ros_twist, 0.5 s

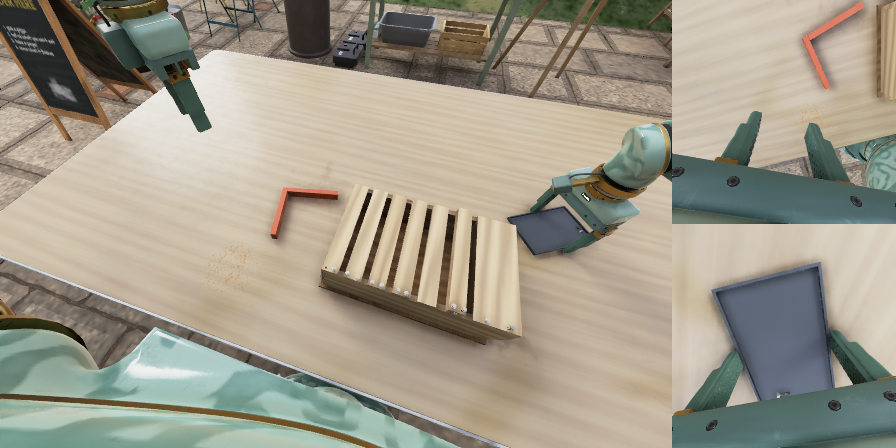R 611 -340 15, 0 -1 -100, 86 51 0, 96. L 452 330 245, -1 0 -100, -50 -86 1, 49. Base. Head 18 57. Camera 196 22 461, 52 17 -84, 31 -95 0

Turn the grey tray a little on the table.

right_twist: {linear: {x: 0.000, y: -0.002, z: 0.009}, angular: {x: 0.00, y: 0.00, z: 0.10}}
right_gripper: {position: 0.086}
left_twist: {linear: {x: 0.000, y: 0.000, z: 0.000}, angular: {x: 0.00, y: 0.00, z: 0.00}}
left_gripper: {position: 0.049}
cmd_vel: {linear: {x: 0.000, y: 0.000}, angular: {z: 0.000}}
head: {pan: 0.00, tilt: 0.00}
